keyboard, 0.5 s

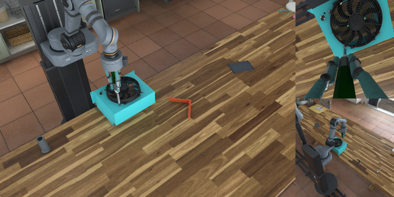R -194 928 973, 0 100 -1, 55 1 84, 28. Base. Camera 1205, -3 72 69, 100 4 0

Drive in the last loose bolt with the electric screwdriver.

> a1 f9 w3 e15 x26
